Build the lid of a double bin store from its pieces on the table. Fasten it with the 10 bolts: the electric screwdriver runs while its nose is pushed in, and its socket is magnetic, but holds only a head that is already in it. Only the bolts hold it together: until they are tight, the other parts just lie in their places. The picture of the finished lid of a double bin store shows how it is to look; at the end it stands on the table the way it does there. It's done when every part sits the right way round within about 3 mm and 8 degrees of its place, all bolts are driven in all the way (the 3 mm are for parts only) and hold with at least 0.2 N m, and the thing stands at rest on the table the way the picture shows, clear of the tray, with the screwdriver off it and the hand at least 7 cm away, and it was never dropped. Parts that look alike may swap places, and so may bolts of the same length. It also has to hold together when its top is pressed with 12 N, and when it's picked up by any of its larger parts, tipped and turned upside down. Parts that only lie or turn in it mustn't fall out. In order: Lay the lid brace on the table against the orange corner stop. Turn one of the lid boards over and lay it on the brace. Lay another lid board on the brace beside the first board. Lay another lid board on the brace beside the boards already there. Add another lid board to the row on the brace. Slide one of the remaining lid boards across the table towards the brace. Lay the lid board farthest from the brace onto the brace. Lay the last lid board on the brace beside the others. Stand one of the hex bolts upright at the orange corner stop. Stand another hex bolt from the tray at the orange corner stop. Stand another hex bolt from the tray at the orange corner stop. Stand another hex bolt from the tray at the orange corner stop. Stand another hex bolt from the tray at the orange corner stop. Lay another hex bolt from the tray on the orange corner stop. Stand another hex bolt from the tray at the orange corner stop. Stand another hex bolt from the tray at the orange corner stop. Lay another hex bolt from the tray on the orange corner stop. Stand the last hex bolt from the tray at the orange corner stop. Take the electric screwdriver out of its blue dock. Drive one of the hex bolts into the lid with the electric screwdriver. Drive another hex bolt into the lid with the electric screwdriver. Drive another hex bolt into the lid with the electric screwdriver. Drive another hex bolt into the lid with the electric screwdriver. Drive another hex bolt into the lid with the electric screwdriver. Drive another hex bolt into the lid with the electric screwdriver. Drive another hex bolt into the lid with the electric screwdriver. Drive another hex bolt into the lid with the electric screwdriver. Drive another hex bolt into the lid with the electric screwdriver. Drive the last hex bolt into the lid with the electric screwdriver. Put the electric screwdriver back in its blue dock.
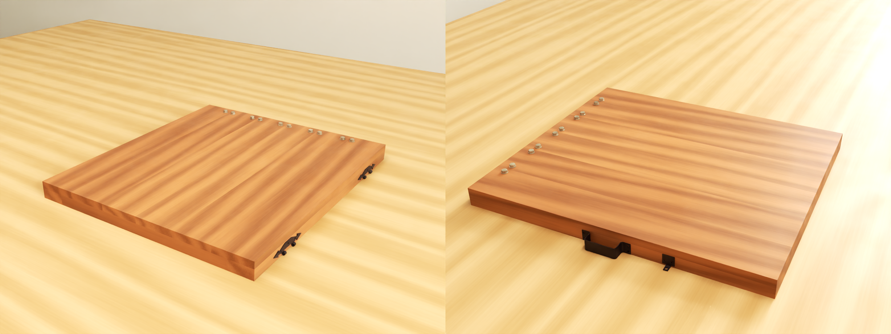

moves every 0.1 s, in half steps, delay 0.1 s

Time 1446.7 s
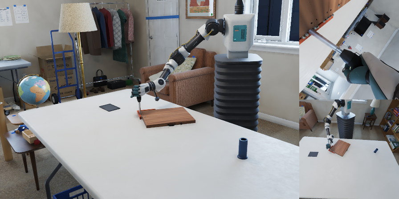C517 R458632728401509514487505401000t535564602i520538568m506537567r491534563l478534558e548587804

R502474498m500509490
R502470498
R504470496m499509490
R509476483
R514480469
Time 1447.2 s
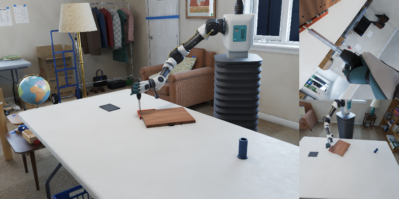C517 R459626727401508513487505401000t535564602i520538568m505537567r490534563l477533558e546584805

R521486451498500500500
R526490440
R528492434498500500500
R526492434498500500500
R524494440498500500500
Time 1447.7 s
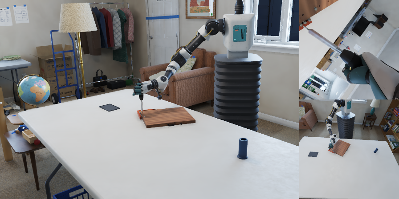C517 R464625713401507514486504401000t535564602i520538568m505537567r490534562l477533558e551592796

R523496448
R519498459m500509490
R516500467498500500500
R511504477
R507506487
